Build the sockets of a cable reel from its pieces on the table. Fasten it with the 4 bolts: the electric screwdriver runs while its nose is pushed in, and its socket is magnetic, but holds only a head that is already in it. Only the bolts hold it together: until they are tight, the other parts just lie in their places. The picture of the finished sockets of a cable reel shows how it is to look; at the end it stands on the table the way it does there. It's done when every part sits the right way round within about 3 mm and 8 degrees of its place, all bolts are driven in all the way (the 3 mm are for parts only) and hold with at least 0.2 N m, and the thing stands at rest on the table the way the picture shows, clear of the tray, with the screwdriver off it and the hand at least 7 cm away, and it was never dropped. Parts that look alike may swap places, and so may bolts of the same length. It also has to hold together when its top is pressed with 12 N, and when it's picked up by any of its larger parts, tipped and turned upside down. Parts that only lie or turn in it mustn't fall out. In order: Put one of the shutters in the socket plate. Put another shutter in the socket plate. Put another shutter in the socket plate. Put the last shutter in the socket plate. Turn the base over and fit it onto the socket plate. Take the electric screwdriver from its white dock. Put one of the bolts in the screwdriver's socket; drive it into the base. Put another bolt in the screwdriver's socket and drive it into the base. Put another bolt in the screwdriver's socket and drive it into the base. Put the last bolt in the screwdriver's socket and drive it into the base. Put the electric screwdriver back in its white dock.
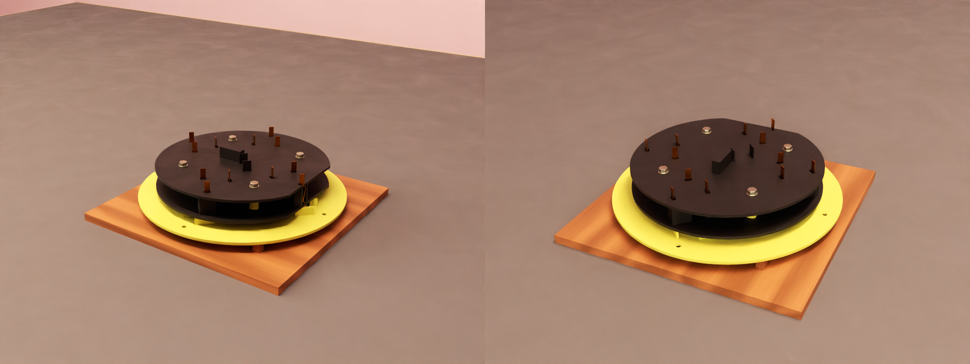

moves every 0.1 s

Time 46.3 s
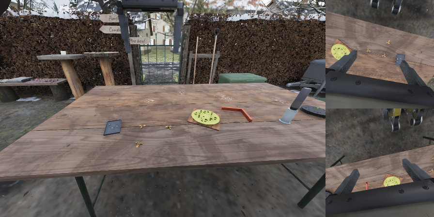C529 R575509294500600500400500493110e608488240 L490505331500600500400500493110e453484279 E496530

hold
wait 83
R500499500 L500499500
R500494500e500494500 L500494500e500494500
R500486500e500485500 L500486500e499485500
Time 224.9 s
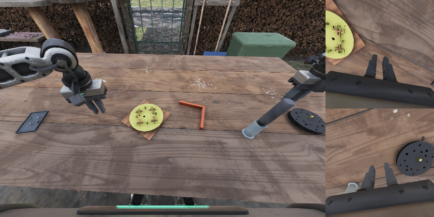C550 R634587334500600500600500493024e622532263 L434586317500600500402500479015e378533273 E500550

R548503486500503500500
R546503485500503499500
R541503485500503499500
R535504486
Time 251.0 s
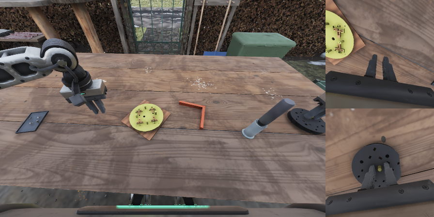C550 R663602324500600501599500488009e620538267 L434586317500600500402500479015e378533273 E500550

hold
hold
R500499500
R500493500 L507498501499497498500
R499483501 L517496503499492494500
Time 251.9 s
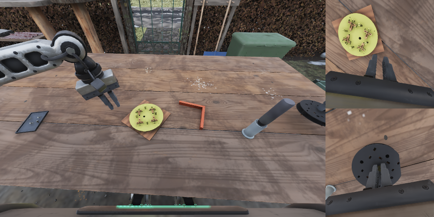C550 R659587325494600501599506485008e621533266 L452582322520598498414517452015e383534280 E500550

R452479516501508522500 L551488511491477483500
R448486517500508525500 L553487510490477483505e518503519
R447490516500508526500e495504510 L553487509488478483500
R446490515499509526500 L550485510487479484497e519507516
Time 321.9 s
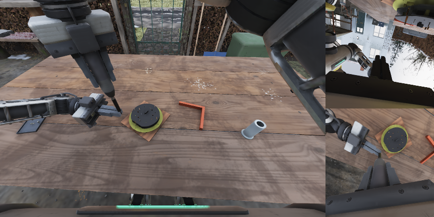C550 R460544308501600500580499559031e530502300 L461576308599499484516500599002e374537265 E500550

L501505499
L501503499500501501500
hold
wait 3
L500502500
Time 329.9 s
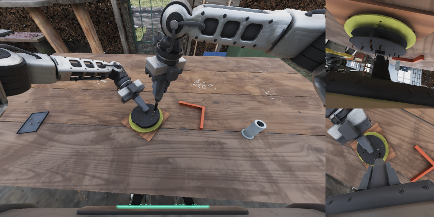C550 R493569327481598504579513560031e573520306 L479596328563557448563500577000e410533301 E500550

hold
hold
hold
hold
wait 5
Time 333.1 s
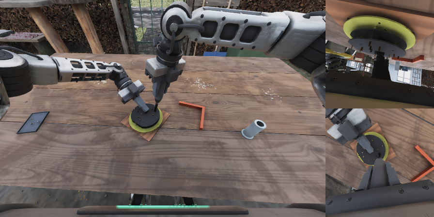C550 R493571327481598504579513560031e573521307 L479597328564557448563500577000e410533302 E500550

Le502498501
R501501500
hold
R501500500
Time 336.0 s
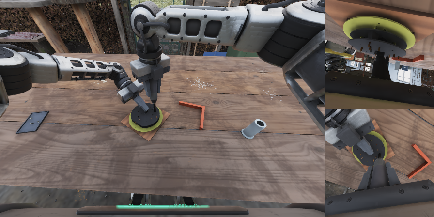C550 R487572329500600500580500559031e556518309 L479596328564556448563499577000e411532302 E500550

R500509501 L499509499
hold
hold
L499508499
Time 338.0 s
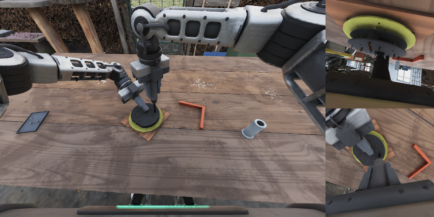C550 R487572329500600500580500559031e556519309 L479596328564556448563499577000e411532302 E500550

R500509501 L499509499
hold
R500509501
L499508499
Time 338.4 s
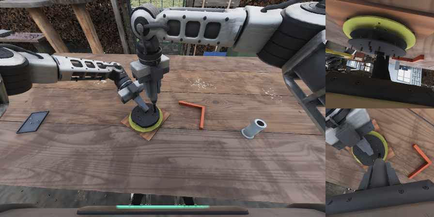C550 R487573329500600500580500559031e556519309 L479596328564556448563499577000e411532302 E500550

R500510501
hold
hold
hold
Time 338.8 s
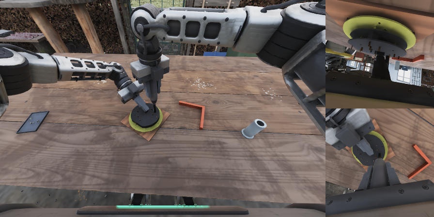C550 R487573329500600500580500560031e556519309 L479596328564556448563499577000e411532302 E500550

hold
hold
Re501515502 Le486544488
hold
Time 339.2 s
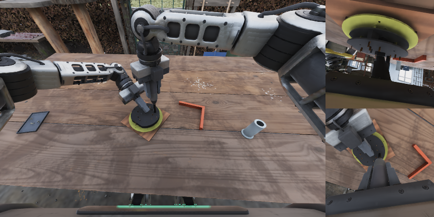C550 R487573329500600500580500560031e556521310 L480597327564556447565500576000e409537301 E500550

R500509501 L496507503
L495508504
hold
hold
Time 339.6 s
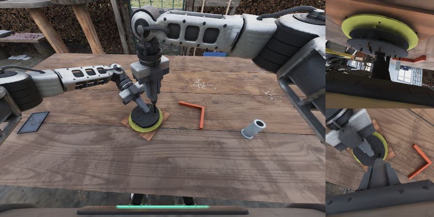C550 R487573329500600500580500559031e556522310 L479598327564556447564500577000e407544299 E500550

L495509503
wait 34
R500510501
hold
hold
hold
hold
R500509501
R500503501
R500495501
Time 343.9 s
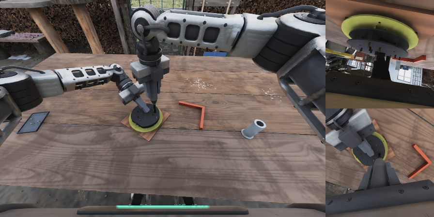C550 R487572329500600500580500559031e556522310 L479597327564555447564500577000e407544299 E500550

R500487501
R500480501
R498477499
R495478497
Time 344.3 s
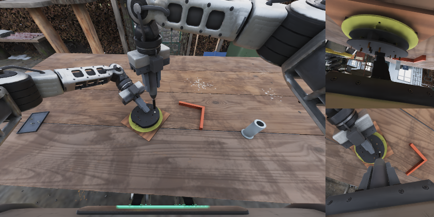C550 R487565329500600500580500559031e556518309 L479597327564555447564500577000e407544299 E500550

R490480493 L494502503
R484482490 L492492502502499503500
R479483487 L479484501503499505500
R478484484 L463481499505500506500
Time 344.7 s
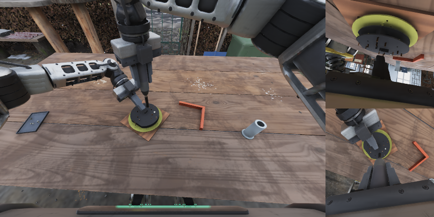C550 R479556323500600500580500560031e550513308 L473593327562560449563501578000e403540297 E500550

R478486482 L452486498506500508500
R477487482 L449491498507500509514
R477487482 L447493498507500508507
R477487483 L445495497506500508500
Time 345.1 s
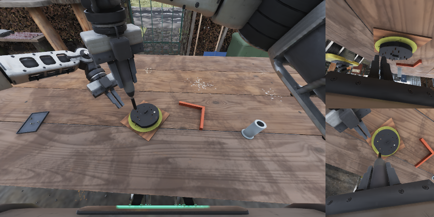C550 R471551316501600500580500559031e541509306 L453589326555571456563500578006e390533288 E500550

R477487484 L444497497506500509500
R478487485e480484489 L445497498507500509500
R482489488 L446498499507500509500
R488493491 L447500499506500509505e486491480
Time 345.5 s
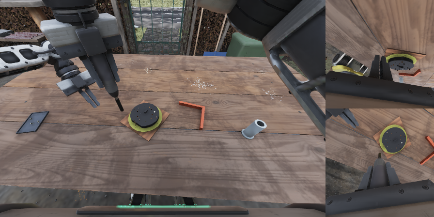C550 R461545310501600500580500559031e532504302 L428587325545582464562501578004e381529278 E500550

R493497495 L448502499506500509500
L447502498507500509500
L445503498507500509500
L445503501507500508500
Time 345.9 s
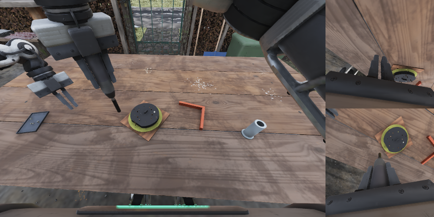C550 R459545308500600500580500559031e530503301 L401588324532591474562501579008e375527268 E500550

L445505501507500508500
L445507500507499509506
L445508499507499509500
L446509499507500509500
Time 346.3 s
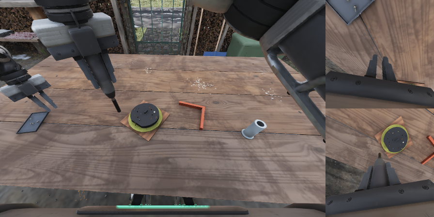C550 R459545308500600500580500559031e530503301 L376591324520597484561500579014e372528262 E500550

L447511498506500509500
L447512498507499509500
L449513499507499508500
L451515499506500508500
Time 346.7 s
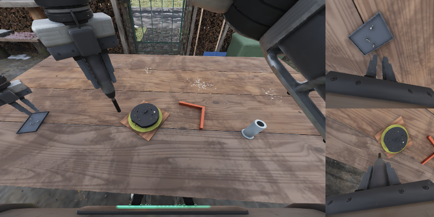C550 R460545308500600500580500559031e530503301 L353597322508600494560500580014e371530258 E500550

R500499500 L459518500506500507500
L468520500505500506500e501503503
L480518500503500504500
L491516501
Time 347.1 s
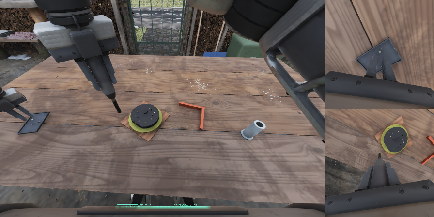C550 R459546308500600500580500559031e530504301 L341605322501600499560500580014e372532260 E500550

L497511501
hold
L501500500
hold
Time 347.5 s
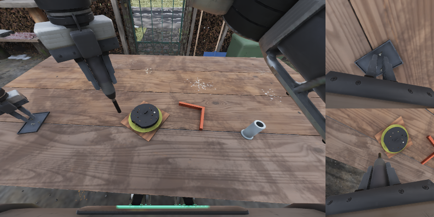C550 R459546308500600500580500559031e530504301 L340607322500600500560500580014e372533261 E500550

hold
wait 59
L500501500500499500500
L499503500500496500500
L498505501501494501500
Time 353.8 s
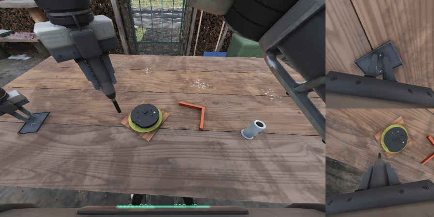C550 R459546308500600500580500559031e530504301 L340608322500600500557500582014e372534261 E500550

L499505501
L500504500500499500500
L500504500
L500503500
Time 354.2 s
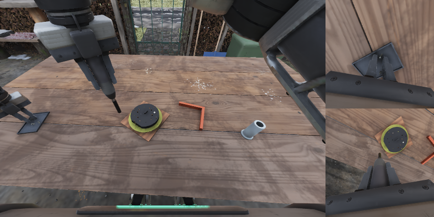C550 R459546308500600500580500559031e530504301 L340610323500600500555500583014e372534261 E500550

L499503500
hold
L500501500
L500501500500500500497
hold
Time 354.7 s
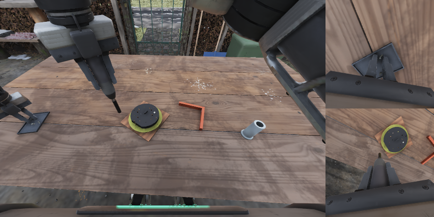C550 R459546308500600500580500559031e530504301 L340611323500600500555500583013e372535262 E500550

hold
L500501500500500500497
hold
L500501500500500500497
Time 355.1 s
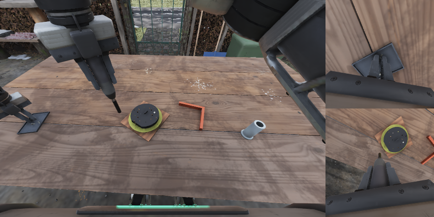C550 R459546308500600500580500559031e530504301 L340611323500600500555500583007e372535262 E500550

hold
hold
L500501500500500500508
L503500501
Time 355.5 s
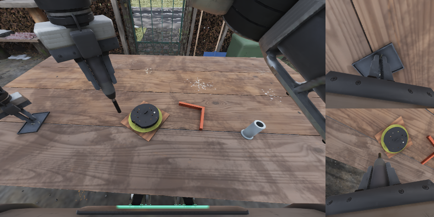C550 R459546308500600500580500559031e530504301 L340611322500600500555500583006e373535262 E500550

L506498501
L507498501
L506500501
L504501501
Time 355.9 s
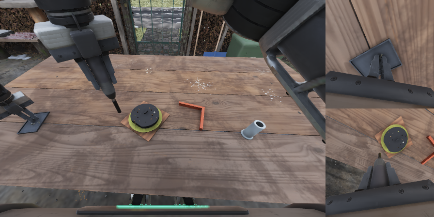C550 R459546308500600500580500559031e530504301 L342610323500600500555500583006e372534261 E500550

L502501501500500500514
L500500500500500500508
hold
hold
hold
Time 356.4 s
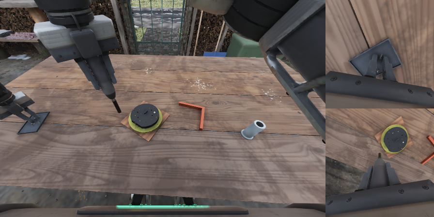C550 R459546308500600500580500559031e530504301 L343611323500600500555500583014e372534261 E500550

L499494501500502500500
L498488502500506500500
L497489503500511500500
L496494505500516500500
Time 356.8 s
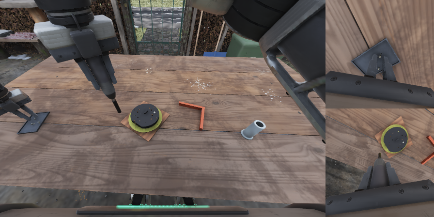C550 R459546308500600500580500559031e530504301 L342607324500600500563500578014e372533261 E500550

L496498506500518500500
L495499505500518500500
L496499505500516500500
L497499504500512500500
